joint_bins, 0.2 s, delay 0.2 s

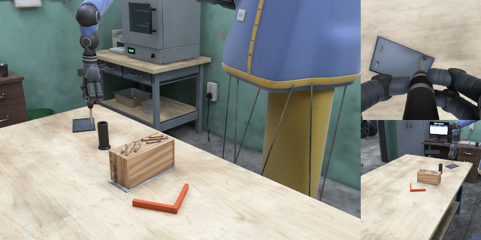R joints 105 50 -122 112 -67 -4 50, 706 -338 119, 7 -3 -100, -17 98 -4, 15, tips 0 -23 159, 15 16 158, -15 13 159. Torso joints 719. Base. Camera 939 1100 593, -39 -85 -37, -91 41 0

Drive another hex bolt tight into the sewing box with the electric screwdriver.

128 128 128 128 128 128 128 1 128 128 128 128 128 128 128 128 128 128 128 128 128
